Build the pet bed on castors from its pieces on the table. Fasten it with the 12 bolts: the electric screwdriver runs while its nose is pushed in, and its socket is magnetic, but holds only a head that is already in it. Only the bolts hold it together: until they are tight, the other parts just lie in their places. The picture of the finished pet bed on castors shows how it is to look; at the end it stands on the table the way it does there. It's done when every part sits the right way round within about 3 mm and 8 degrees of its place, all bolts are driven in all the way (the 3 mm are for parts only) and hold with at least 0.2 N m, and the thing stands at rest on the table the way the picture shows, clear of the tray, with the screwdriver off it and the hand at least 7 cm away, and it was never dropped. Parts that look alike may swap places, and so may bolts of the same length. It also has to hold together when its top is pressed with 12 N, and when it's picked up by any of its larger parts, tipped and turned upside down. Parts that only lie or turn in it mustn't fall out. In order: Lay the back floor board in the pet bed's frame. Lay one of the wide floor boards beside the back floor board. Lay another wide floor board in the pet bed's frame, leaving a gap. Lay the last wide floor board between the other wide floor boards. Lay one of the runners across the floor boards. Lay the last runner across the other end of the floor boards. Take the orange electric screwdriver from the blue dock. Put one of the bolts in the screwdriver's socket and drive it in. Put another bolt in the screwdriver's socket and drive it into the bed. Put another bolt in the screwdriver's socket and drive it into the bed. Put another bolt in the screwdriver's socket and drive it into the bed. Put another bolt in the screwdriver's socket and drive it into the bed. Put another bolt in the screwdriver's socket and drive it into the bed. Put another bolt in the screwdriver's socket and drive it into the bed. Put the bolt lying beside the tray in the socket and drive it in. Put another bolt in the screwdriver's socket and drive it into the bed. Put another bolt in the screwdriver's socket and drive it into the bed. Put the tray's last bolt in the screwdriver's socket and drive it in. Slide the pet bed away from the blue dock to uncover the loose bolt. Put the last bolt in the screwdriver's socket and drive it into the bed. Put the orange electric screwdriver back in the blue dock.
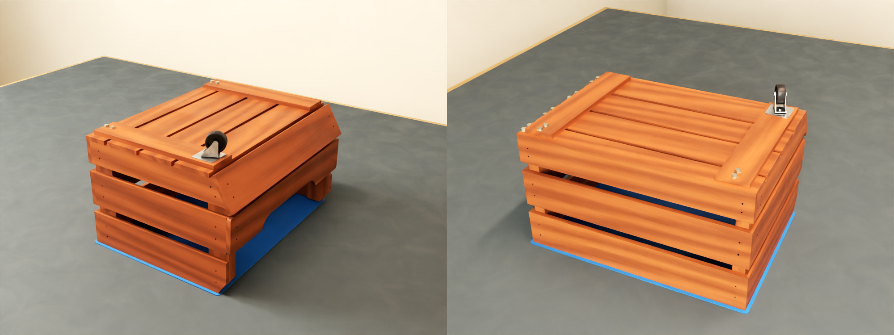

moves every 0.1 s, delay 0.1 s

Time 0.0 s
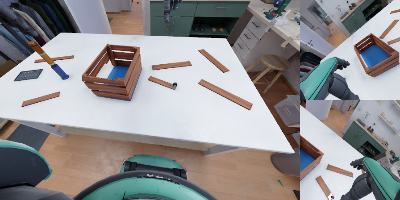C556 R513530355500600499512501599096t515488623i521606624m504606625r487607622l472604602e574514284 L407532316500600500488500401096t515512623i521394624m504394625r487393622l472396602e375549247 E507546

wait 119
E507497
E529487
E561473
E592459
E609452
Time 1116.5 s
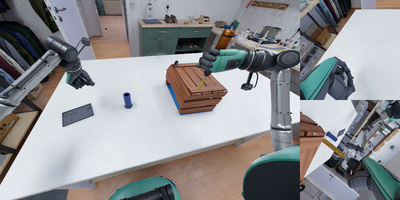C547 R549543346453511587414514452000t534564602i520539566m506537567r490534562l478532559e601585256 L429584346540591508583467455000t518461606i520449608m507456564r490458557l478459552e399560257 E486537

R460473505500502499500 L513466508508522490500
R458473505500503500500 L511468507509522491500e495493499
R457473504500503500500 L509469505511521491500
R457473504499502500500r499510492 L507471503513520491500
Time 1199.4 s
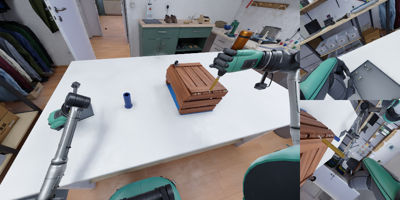C547 R566546347452512587414514450000t534564602i520539566m505537566r490534562l478532559e608580251 L402616310481597517593512534001t517465607i518441608m507456574r490460566l479461559e431602230 E486537

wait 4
Rm500510493
R500499500
R500500501r499510493
R501501501
R501502501500501500500
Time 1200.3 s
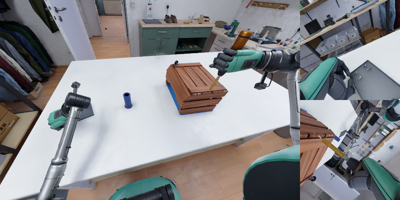C547 R566546348452512587414514450000t534564602i520539566m505538566r491534562l478532559e608580251 L402616310481597517593512534001t517465607i518441608m507456574r490460566l479461559e431602230 E486537

R501502501
R501503500
R500503500
Rl500508490
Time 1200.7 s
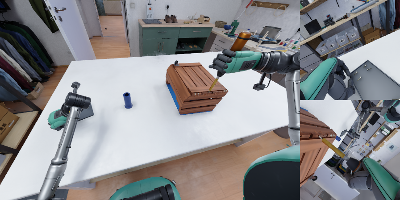C547 R567548348452512587414514451000t534564602i520539566m505538566r491534562l478532559e607581250 L402616310481597517593512534001t517465607i518441608m507456574r490460566l479461559e431602230 E486537

R500500500
R500500499m500510493
hold
hold
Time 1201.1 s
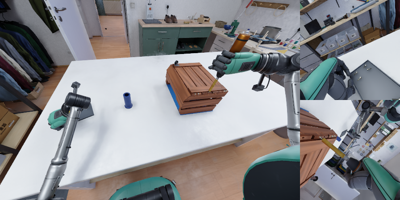C547 R567548348452512587414514451000t534564602i520539566m505538566r491534562l478532559e607581250 L402616310481597517593512534001t517465607i518441608m507456574r490460566l479461559e431602230 E486537

Rr499510492
Ri501507490
hold
hold
Rl499507489
hold
hold
Rl500507489
hold
hold
hold
Rl501507489
hold
Ri500508491
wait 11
Ri501508491
hold
hold
hold
R499500499
R499501498
R498501498
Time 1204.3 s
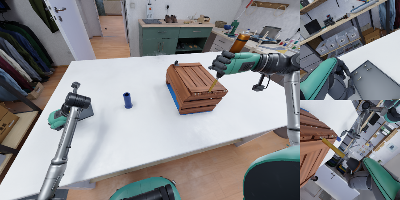C547 R567548348452512587414514451000t534564602i520539566m506538566r491534562l478532559e607582250 L402616310481597517593512534001t517465607i518441608m507456574r490460566l479461559e431602230 E486537

R499501499
R499501499
R499501500
hold
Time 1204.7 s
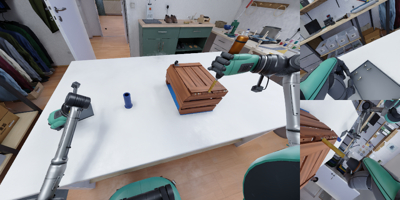C547 R566549348452511587414514451000t534564602i520539566m506538566r491534562l478532559e606582249 L402616310481597517593512534001t517465607i518441608m507456574r490460566l479461559e431602230 E486537

R500500500 L500500500
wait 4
Rm500509492
hold
hold
R501500499l500508489
hold
R502500500
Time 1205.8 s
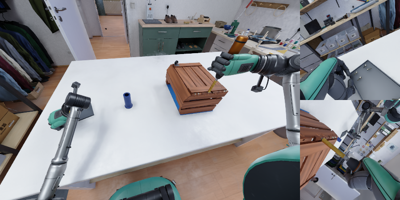C547 R567549348452512587414514451000t534564602i520539566m506537566r491534562l478532559e607582250 L402616310482597517593512534001t517465607i518441608m507456574r490460566l479461559e431602230 E486537

hold
R502500501500499500500
R501500502m499510493
Ri500508491
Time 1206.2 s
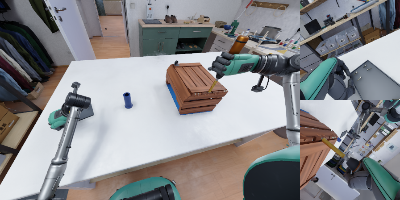C547 R567549348452512587414514450000t534564602i520539566m506537566r491534562l478532559e607582250 L402616310481597517593512534001t517465607i518441608m507456574r490460566l479461559e431602230 E486537

R500500502
R499499501
R498499501m500510493r498510492
R498499500
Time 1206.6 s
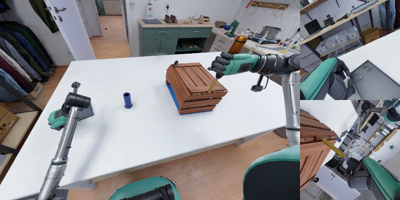C547 R567550348452513587414513450000t534564602i520539566m505537566r491534562l478532559e607581250 L402616310481597517593512534001t517465607i518441608m507456574r490460566l479461559e431602230 E486537

hold
R499499499
hold
R500499499r499510493
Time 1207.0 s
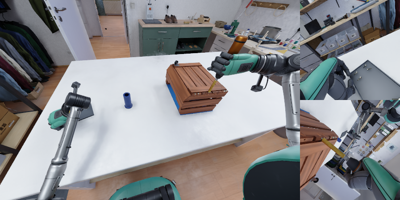C547 R566550348452512587414514450000t534564602i520539566m505537566r490534562l478532559e607582250 L402616310481597517593512534001t517465607i518441608m507456574r490460566l479461559e431602230 E486537

Rl501508490
R501499499
R501499500
hold
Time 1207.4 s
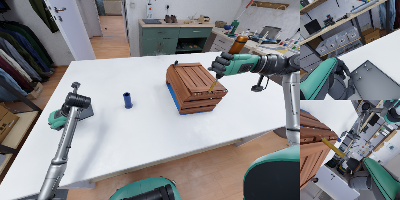C547 R567549348452512587414514450000t534564602i520539566m505538566r490534562l478532559e607582250 L402616310481597517593512534001t517465607i518441608m507456574r490460566l479461559e431602230 E486537

R500500501
R500500501l499509488
R499500501
hold
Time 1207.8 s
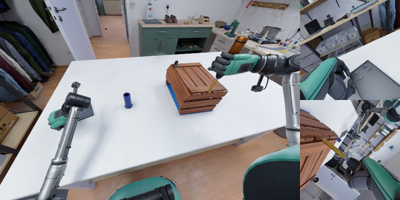C547 R567550348452512587414514450000t534564602i520539566m505538566r490534562l478532559e607582250 L402616310481597517593512534001t517465607i518441608m507456574r490460566l479461559e431602231 E486537

R498499501
R499499500i501507491
Rr499510492
R499499499
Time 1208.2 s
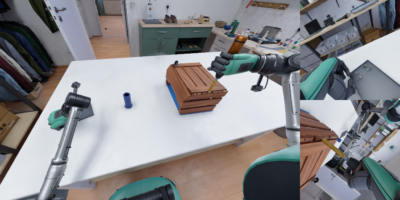C547 R567550348452512587414514450000t534564602i520539566m505538566r490534562l478532559e607582250 L402616310481597517593512534001t517465607i518441608m507456574r490460566l479461559e431602230 E486537

R499499499
R500499499
hold
R500499500m500510493
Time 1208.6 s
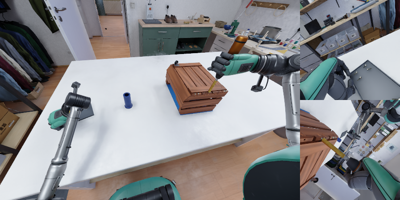C547 R567549348452512587414514450000t534564602i520539566m505538566r491534562l478532559e606582250 L402616310481597517593512534001t517465607i518441608m507456574r490460566l479461559e431602230 E486537

hold
hold
hold
R500500501
hold
Rl500509488
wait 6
R500501500
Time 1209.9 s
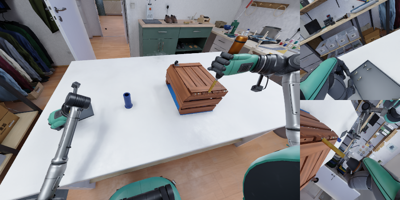C547 R567550348452513587414514450000t534564602i520539566m506538566r491534562l478532559e607582250 L402616310481597517593512534001t517465607i518441608m507456574r490460566l479461559e431602230 E486537

hold
R499502500
R499503501
hold
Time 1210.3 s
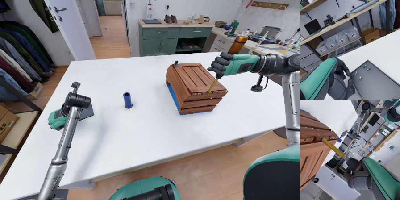C547 R567550348452513587414514450000t534564602i520539566m506538566r491534562l478532559e607582250 L402616310481597517593512534001t517465607i518441608m507456574r490460566l479461559e431602231 E486537

R500503501
hold
R500503500e500502496
hold
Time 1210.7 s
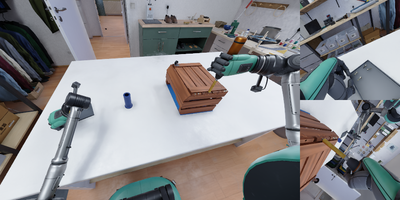C547 R567550348452513587414514450000t534564602i520539566m506538566r491534562l478532559e607581250 L402616310482597517593512534001t517465607i518441608m507456574r490460566l479461559e432602231 E486537

R500503501
hold
hold
hold
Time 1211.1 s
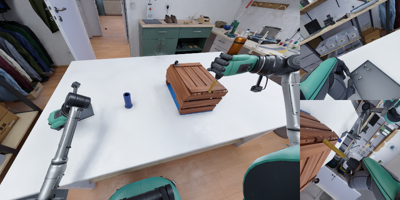C547 R567550348452513587414514450000t534564602i520539566m506538566r491534562l478532559e607581250 L402616310482597517593512534001t517465607i518441608m507456574r490460566l479461559e432602231 E486537

hold
hold
hold
hold
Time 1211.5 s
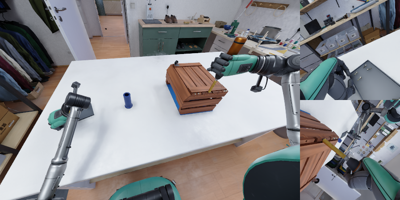C547 R567551348452513587414514450000t534564602i520539566m506538566r491534562l478532559e607581250 L402616310482597517593512534001t517465607i518441608m507456574r490460566l479461559e431602231 E486537

hold
Ri500508491
hold
hold
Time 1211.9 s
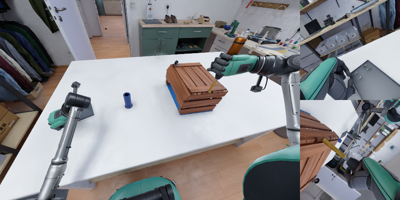C547 R567551348452513587414514450000t534564602i520539566m506538566r491534562l478532559e607581250 L402616310481597517593512534001t517465607i518441608m507456574r490460566l479461559e431602231 E486537

hold
hold
hold
hold
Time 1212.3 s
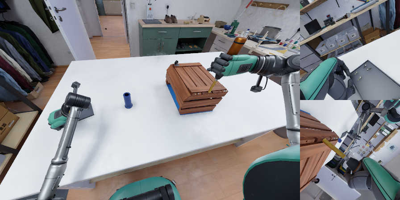C547 R567551348452513587414514450000t534564602i520539566m506538566r491534562l478532559e607581250 L402616310481597517593512534001t517465607i518441608m507456574r490460566l479461559e431602231 E486537

L500501502500498500500
R500503500 L500503504500493499500
L499505507501488498500e517496516
R499503501 L499507509502485498500e524495521
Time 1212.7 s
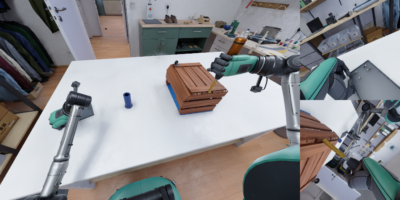C547 R567551348452513587414514450000t534564602i520539566m505538566r491534562l478532559e607581250 L401617312481597516590510542001t517465607i518441608m507456574r490460566l479461559e435601234 E486537

L499508509501485498500e523494521
R500503501 L499508507501487498500
R500503501 L499506505501491498500
L499506503501495499500
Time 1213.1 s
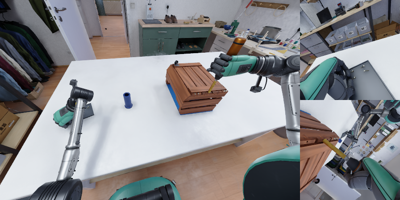C547 R567551348452513587414514450000t534564602i520539566m505538566r491534562l478532559e607581250 L401620315482597514581507558001t517465607i518441608m507456574r490460566l479461559e441599241 E486537

R499503501 L500505501
R499504501 L500504500
hold
L500501500
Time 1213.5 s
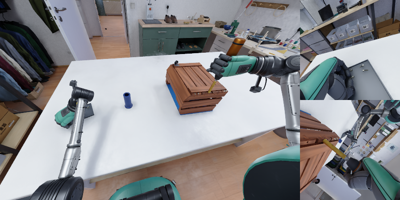C547 R566551348452513587414514450000t534564602i520539566m505538566r491534562l478532559e607581250 L401622315482597515580506560001t517465607i518441608m507456574r490460566l479461559e442599242 E486537

R500504501i501507490
hold
hold
hold
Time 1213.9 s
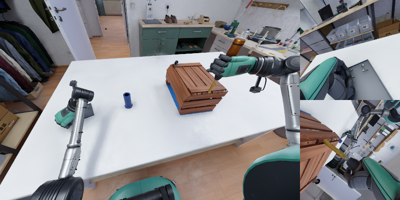C547 R567552348452513587414514450000t534564602i520539566m505538566r491534562l478532559e607582250 L401622315482597515580506560001t517465607i518441608m507456574r490460566l479461559e442599242 E486537

R500504501
hold
Ri501508491 Lt500500499
hold
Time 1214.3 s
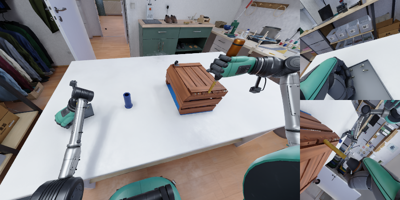C547 R567552349452513587414514450000t534564602i520539566m505538566r491534562l478532559e607582250 L401622315482597515580506560001t517464606i518441608m507456574r490460566l479461559e442599242 E486537

hold
Rm500509492
Lt500500501
hold
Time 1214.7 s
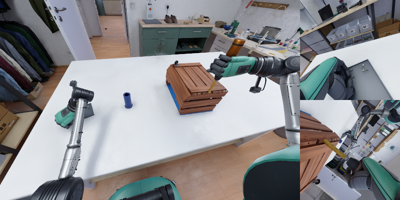C547 R567552348452513587414514450000t534564602i520539566m506537566r491534562l478532559e607582250 L401622315482597515580506560001t517464606i518441608m507456574r490460566l479461559e442599241 E486537

hold
hold
Lt500501500
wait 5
Ri500508491m499510493
hold
hold
Rl500508488
Rm500510493 L501501501t500497501i500505500
Lt500496500i501505500
Li501505500
Lt500498500i501505499
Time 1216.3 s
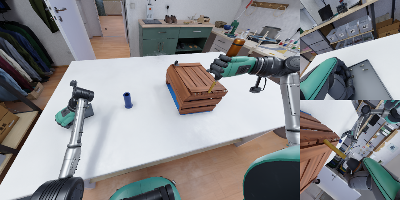C547 R567552348452513587414514450000t534564602i520539566m505538566r491534562l478532559e607582250 L401622315482597515580506560000t517462606i519445608m507456574r490460566l479461559e442599242 E486537

L499500500
Lt500498501
Lt500500499i500501499
Rm500510493 L500501501t500498498i500503498m500500498r500500498l500500498
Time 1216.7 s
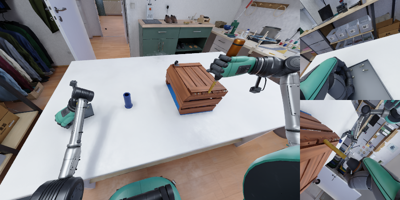C547 R567552348452514587414514450000t534564602i520539566m505537566r491534562l478532559e607582250 L401622315482597515580506560000t518461607i519448608m507456574r490460566l479461559e442599242 E486537

Lm500500497r500500497
Lt501497498i501504498m500500497l501500497
Lm500500497r500500497
Ri501507491 Lm500500497r500500497l501499497
